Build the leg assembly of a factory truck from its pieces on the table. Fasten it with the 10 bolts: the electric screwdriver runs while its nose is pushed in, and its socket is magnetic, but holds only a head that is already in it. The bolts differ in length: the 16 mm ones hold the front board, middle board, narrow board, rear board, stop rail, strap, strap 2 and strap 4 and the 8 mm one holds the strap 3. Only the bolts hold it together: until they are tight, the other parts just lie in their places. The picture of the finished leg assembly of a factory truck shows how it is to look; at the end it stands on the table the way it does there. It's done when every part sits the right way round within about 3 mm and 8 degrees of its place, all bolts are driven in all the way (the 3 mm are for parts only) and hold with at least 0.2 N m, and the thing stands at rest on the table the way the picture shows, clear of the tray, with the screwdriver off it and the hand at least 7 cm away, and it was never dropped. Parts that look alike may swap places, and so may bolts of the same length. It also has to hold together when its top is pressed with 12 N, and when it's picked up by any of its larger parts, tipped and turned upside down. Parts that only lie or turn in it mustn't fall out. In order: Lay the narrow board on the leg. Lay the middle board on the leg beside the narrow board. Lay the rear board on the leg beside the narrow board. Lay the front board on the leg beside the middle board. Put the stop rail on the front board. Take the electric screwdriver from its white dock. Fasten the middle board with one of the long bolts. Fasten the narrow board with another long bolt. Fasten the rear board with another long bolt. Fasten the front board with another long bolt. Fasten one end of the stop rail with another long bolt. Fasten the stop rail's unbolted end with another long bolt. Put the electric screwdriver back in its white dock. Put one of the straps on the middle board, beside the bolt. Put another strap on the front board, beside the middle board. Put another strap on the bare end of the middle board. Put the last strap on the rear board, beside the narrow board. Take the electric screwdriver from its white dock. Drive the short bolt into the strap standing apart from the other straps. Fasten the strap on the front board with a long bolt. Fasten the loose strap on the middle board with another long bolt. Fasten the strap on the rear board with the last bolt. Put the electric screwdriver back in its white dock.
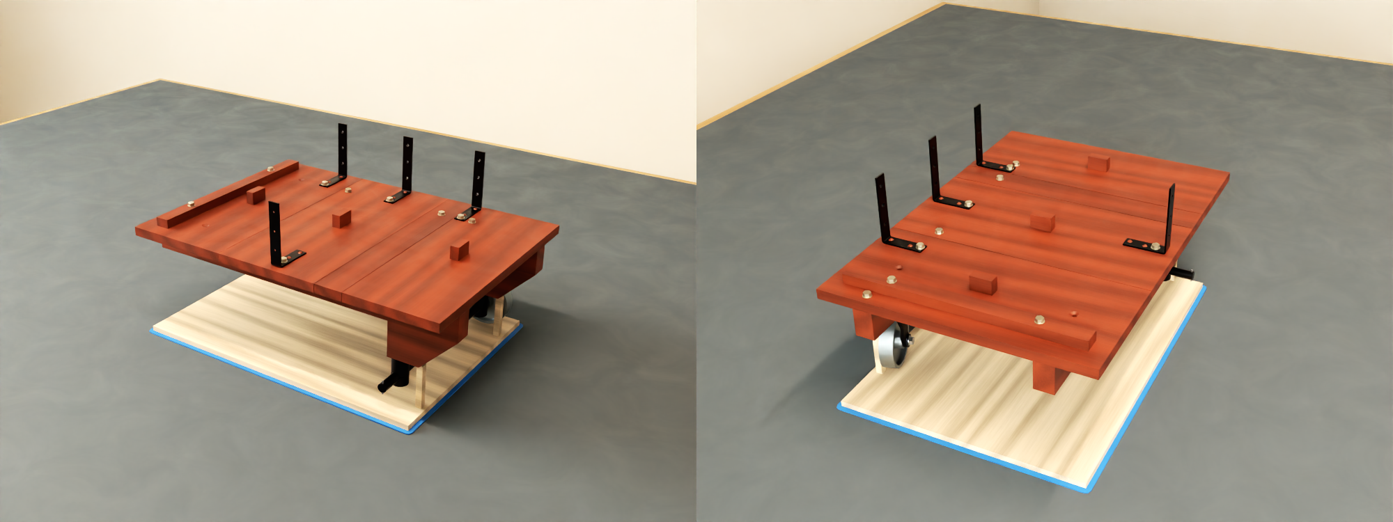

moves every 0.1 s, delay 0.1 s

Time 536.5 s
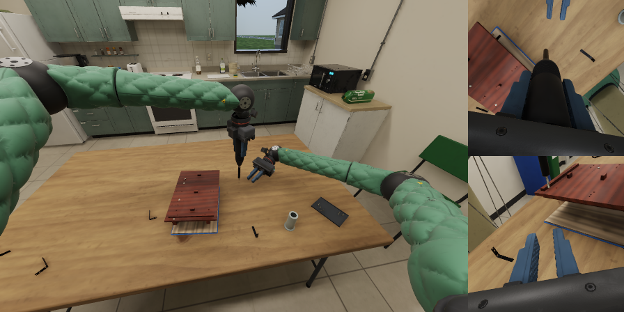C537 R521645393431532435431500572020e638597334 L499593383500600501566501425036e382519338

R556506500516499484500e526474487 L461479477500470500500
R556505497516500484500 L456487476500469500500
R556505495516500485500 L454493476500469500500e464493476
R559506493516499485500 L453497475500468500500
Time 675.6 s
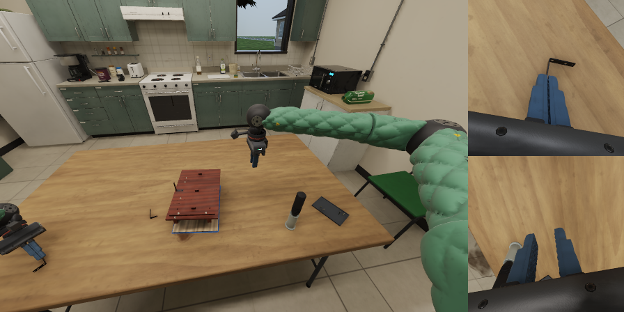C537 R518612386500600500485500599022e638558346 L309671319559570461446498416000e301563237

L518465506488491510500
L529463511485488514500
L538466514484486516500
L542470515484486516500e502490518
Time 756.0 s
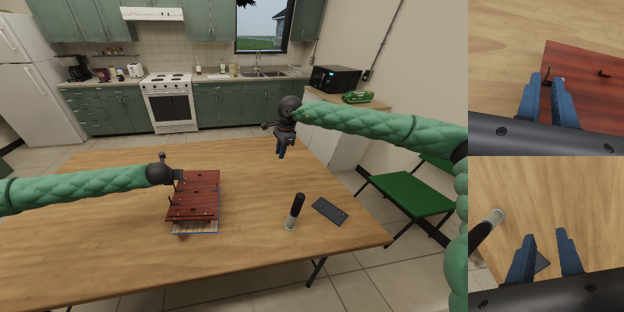C537 R552607399499600500485500599028e656556327 L425638398497571570600499504021e322572294

R541487526500500499503 L525471482494495495508e510490517
R542488526e506495493 L536472481493494494500
R542493525501500500505 L543477480492494495506
R541500525501500500500 L546479481492493495500
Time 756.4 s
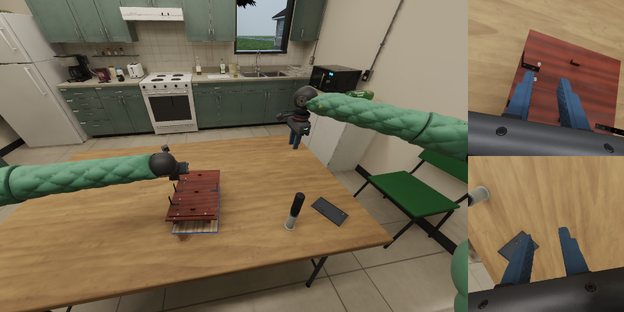C537 R569604410499600500485500599036e660556322 L438629391498577563599493512035e327568301

R536512521500500499504 L548485481492493495504
R522519514 L549484483492493495500e533502538
R510523506e498508503 L549485483492493495505
R503519500501500500500 L549487483492493495500e538501537
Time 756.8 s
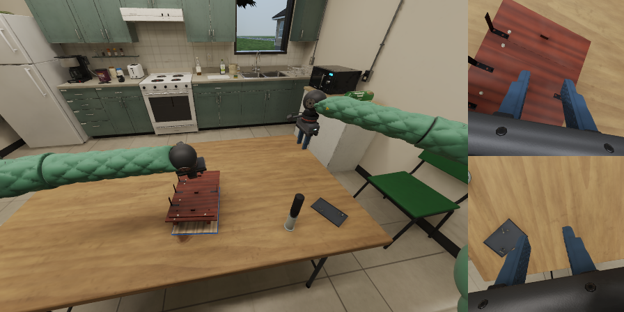C537 R579611417500600499485501599040e661557320 L458621384497584554596488524044e339567316

R500509499e496504504 L550487483492493495504
R499502498 L549487484493493496500
L551490483493493496504
L550491484492493496500
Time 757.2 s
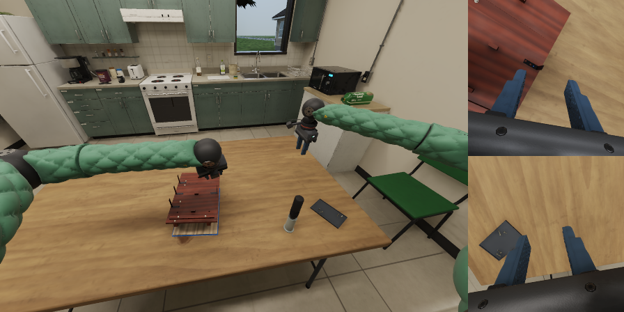C537 R580618417500600500485500599040e661561319 L479621377498590544593485535052e356570330

L551489485492493496504
L551490484492493496500e550505530
Re495502507 L551491484492492497504
L550490484493492497500
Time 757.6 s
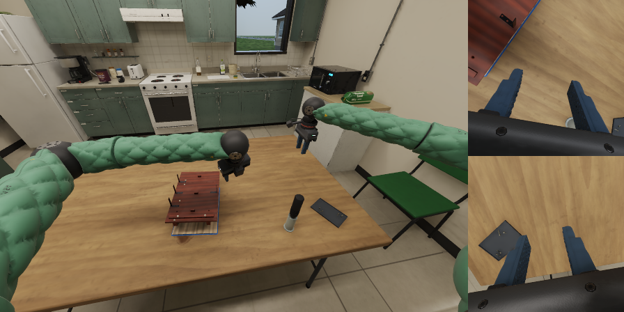C537 R579615417500600500485500599040e661559319 L500614371498594533588486546060e376569341

L552490484493492497504
L551493483492492497500
L551494484492493497504
L550495485493493498500
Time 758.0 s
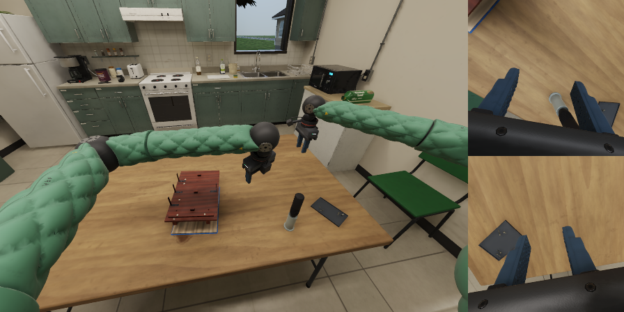C537 R579614417500600500485500599040e660558320 L522611365499598522581488557068e397572349

R498498499 L551495485493492498500
L551496484492492498500e553495511
L551500484492492498500e550484510
Re496501505 L549503485493492499500
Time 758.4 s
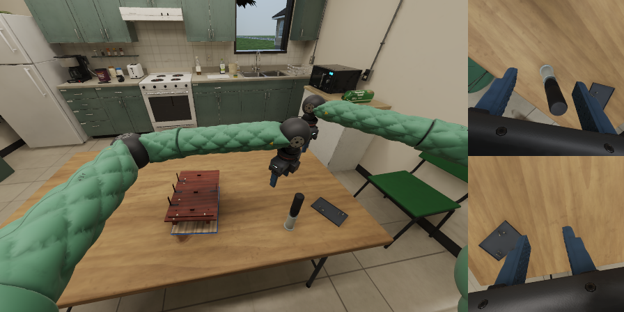C537 R579613417500600500485500599040e660558320 L543609359499599510574494567068e418568353

L546509485493492499505
L536519487493493499500
L523525491495494499500
L510519496498497499500
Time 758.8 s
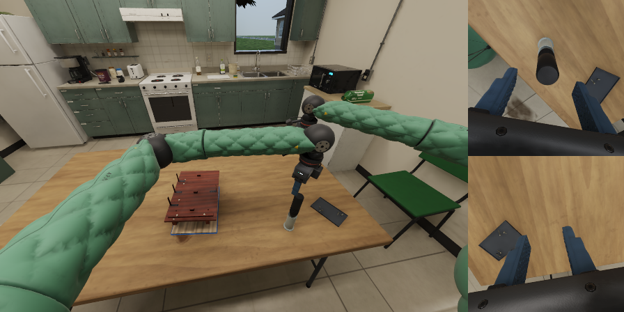C537 R578614417499600500485500599040e659558320 L558618354499600501566501575073e433574353

L502513498499499499497
L499505498
hold
hold
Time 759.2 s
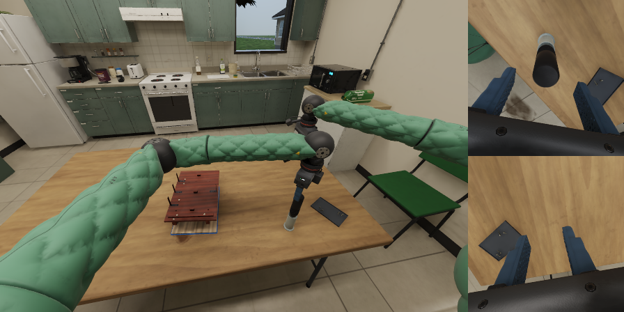C537 R578614416500600500485500599040e660558320 L560622354499600500565501576070e434576353

hold
hold
hold
hold
hold
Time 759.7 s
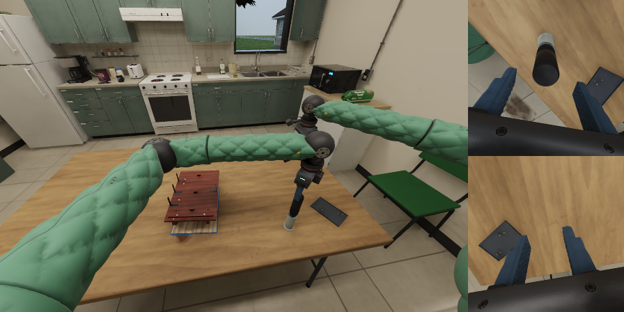C537 R578614417500600500485500599040e660558320 L559622354499600500566501576070e434576353

hold
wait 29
L499501499500500500497
L499508499500500500507
L499518499500500500490
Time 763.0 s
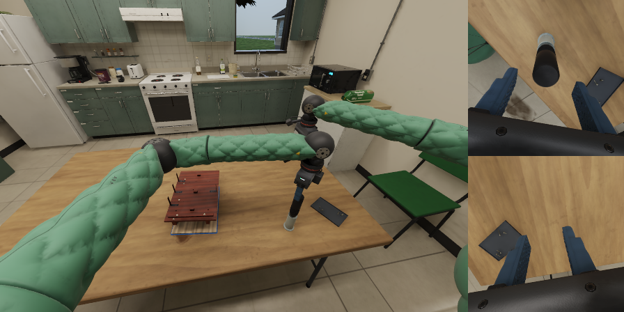C537 R578614417500600500485500599040e660558320 L559623354499600499566501575067e433577353

L499530499500500500493
L499537499500500500486
L499538498
L499531499501500500490
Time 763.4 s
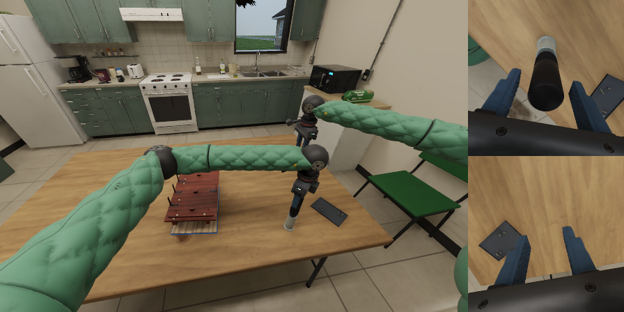C537 R578614417500600500485500599040e660558320 L559637354499600499566501575058e433584351

L499524498
L499514498
L499506498
hold
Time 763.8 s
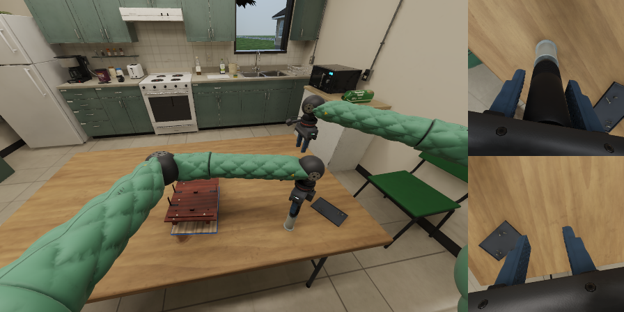C537 R578614417500600500485500599040e660558320 L559645353499600500566501575050e433588350

hold
L500498499500500500460
L500498499500500500460
L499498499500500500460
L499498498500500499490
